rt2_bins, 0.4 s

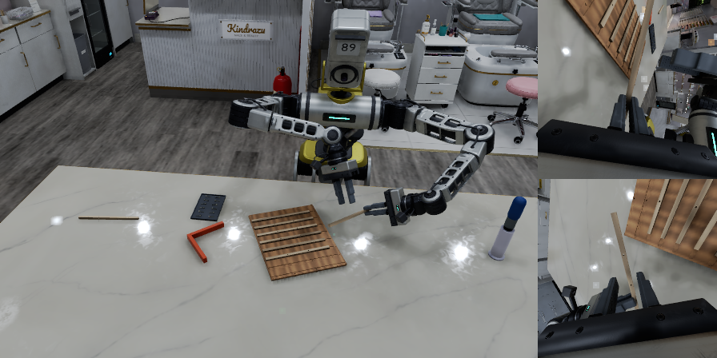R 437 38 156, 47 31 -82, -47 -71 -53, 32. L 408 115 100, -28 -83 -48, -48 -31 82, 8. Base. Camera 1492 -57 940, -82 -12 -57, -15 99 0

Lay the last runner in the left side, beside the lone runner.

0 130 130 124 128 128 128 181 128 128 128 128 128 128 255 128 128 128
